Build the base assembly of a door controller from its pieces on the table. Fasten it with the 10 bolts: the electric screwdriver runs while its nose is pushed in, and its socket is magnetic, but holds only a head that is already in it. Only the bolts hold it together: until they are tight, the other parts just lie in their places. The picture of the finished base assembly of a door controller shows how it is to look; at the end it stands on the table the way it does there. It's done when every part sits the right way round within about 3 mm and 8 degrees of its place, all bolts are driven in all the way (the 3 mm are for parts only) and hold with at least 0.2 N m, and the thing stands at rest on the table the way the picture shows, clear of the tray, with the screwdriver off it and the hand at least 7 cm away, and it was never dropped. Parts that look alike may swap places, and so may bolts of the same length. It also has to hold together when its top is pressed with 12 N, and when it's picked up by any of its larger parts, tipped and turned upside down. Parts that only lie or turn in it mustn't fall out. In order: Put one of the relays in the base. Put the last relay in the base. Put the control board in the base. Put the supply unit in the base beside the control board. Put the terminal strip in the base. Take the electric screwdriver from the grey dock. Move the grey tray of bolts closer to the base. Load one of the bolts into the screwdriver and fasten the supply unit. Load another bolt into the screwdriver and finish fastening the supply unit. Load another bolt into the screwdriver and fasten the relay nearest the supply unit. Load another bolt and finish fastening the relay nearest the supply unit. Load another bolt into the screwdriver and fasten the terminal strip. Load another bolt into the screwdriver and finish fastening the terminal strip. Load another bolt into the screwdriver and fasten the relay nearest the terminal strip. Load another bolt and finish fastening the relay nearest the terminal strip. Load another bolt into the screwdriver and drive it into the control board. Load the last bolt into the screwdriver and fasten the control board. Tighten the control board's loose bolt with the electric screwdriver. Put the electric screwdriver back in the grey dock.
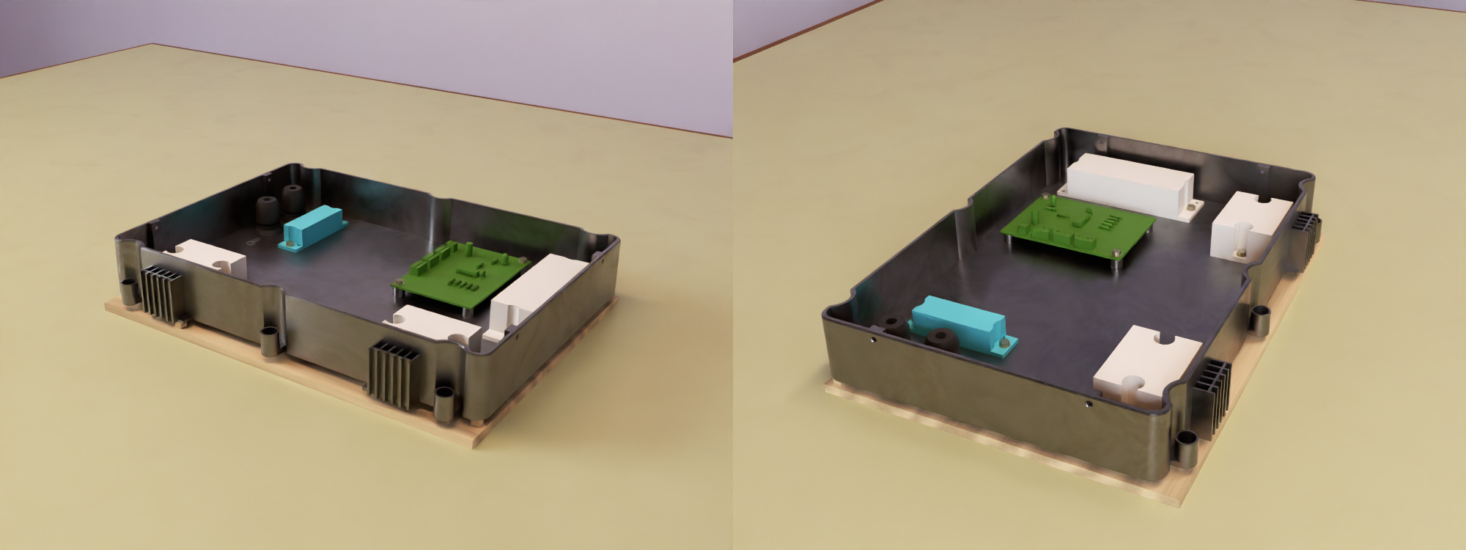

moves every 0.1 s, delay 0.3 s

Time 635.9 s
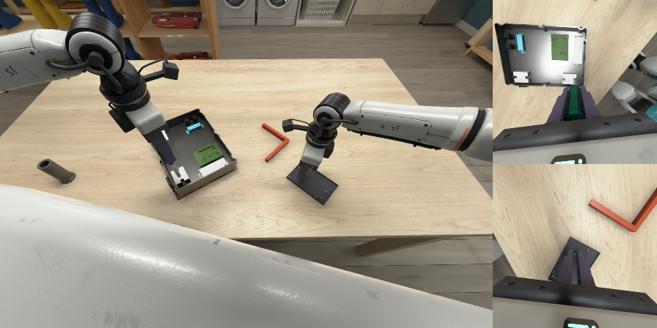C557 R546635327499600500539500592011e597542278 L449599319501600499568499427029e379534289

hold
hold
hold
hold
hold
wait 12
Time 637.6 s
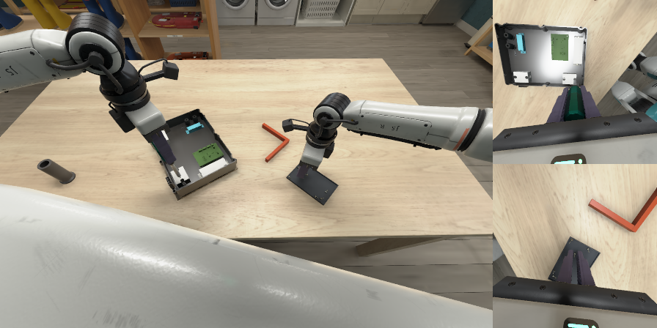C557 R546635327499600500539500592011e597542278 L449599319501600499568499427029e379534289

hold
hold
hold
hold
hold
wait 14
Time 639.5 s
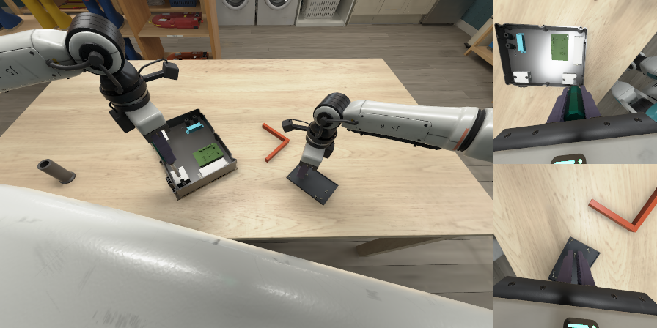C557 R546635327499600500539500592011e597542278 L449599319501600499568499427029e379534289

hold
hold
hold
hold
hold
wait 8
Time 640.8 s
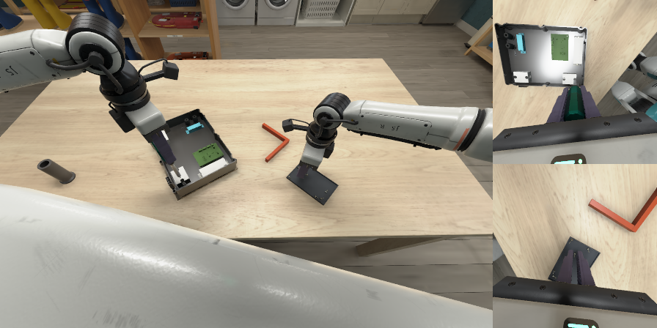C557 R546635327499600500539500592011e597542278 L449599319501600499568499427029e379534289

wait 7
R499502500500499500500 L500502500
R498504501500498500500 L500506499
R498507501500497500500 L500511499
R499509500500496500500 L500513500
R499510500500497500500 L500511500
R499509500500498500500 L500506500
R500506500 L500504499
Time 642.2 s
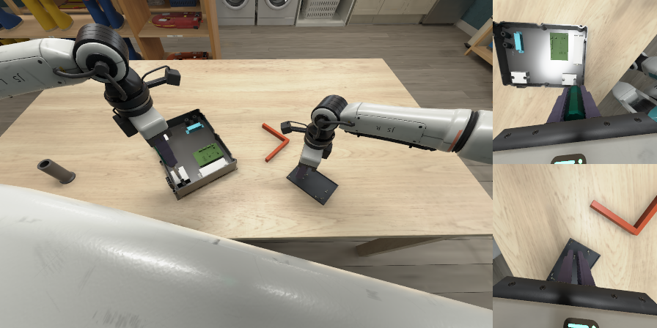C557 R545638327499600500535500594011e596543278 L449604318501600499568499427029e379536289

R500503500500499500496 L500503499
L500501500
L500500502
L499501501
R500500500500500500497 L498501499
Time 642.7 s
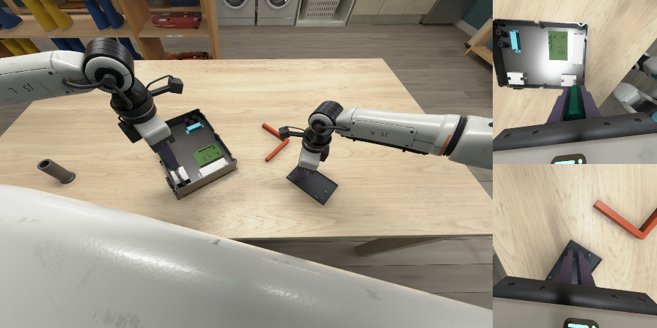C557 R544641327499600500533501594011e595545279 L449606318501600499568499427029e379537289

L500500499
L502500499
L501500500
L499500501
L499500500
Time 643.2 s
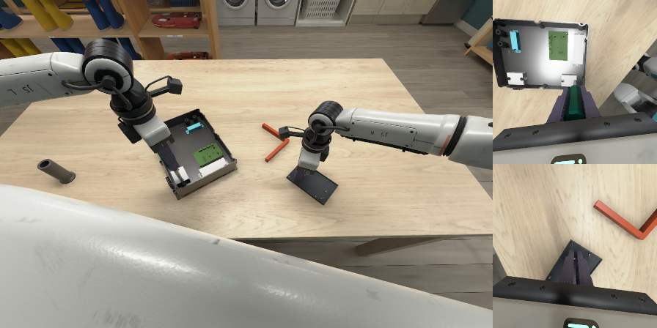C557 R544641327499600500533501594006e595545279 L449607318501600500568499427029e379537289

L500500498
L500500499
L500500500
hold
L500500500
